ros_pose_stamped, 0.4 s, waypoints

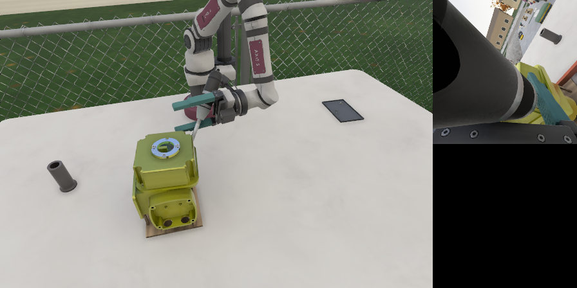R 369 -118 226, 18 -98 0, -31 -6 -95, 80. Camera 866 -125 561, -74 15 -65, 22 97 -4
pose: {position: {x: 0.3694, y: -0.1175, z: 0.2262}, orientation: {x: 0.173, y: -0.685, z: 0.706, w: 0.049}}
gripper: {position: 0.0800}

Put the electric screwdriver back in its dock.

pose: {position: {x: 0.3705, y: -0.1180, z: 0.2266}, orientation: {x: 0.171, y: -0.686, z: 0.705, w: 0.046}}
gripper: {position: 0.0797}
